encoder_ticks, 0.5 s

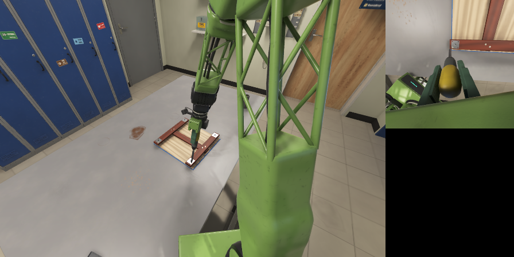R joints -11 20 135 18 32 -67, 537 133 202, -12 15 -98, 87 -46 -17, 34. Torso joints 580. Base. Head -5 42. Camera 23 187 748, 74 -7 -67, -9 -100 0
1925,2270,3582,2256,2412,1283,34,580,0,0,2048,1990,2526

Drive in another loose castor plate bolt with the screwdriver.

1920,2292,3564,2233,2417,1310,22,580,0,0,2048,1992,2527
